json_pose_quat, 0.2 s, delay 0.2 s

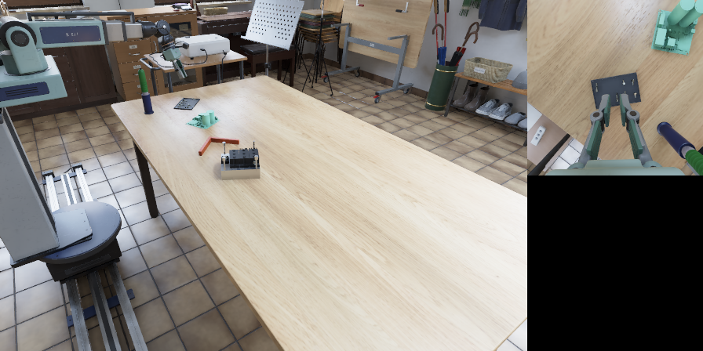R 680 25 915, 25 -28 -93, -74 -67 0, 15. Base. Camera 110 -1627 1428, 45 70 -55, 84 -54 1
{"arm": {"position": [0.680, 0.025, 0.915], "rotation": [0.077, 0.897, -0.400, 0.172], "gripper": 0.015}, "base": [0.000, 0.000, 0.000]}

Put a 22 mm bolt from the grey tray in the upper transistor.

{"arm": {"position": [0.680, 0.024, 0.915], "rotation": [0.076, 0.897, -0.401, 0.171]}, "base": [0.000, 0.022, 0.000]}
